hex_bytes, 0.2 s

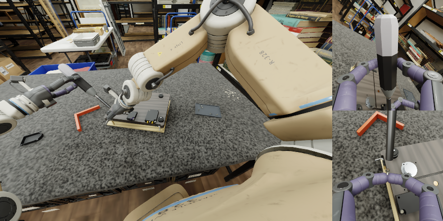R -232 368 345, -62 72 31, 41 -3 91, 0, tips 0 -7 130, 0 6 130. L -356 236 392, 46 2 89, 62 -73 -30, 25, tips 0 21 145, 0 -21 146. Base. Head -29 46. Camera 1246, 0 72 70, 100 0 0

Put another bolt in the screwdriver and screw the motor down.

81380A81C800800800FFF800800800800800800800800800800800800EBA800800800800800800800800800800800
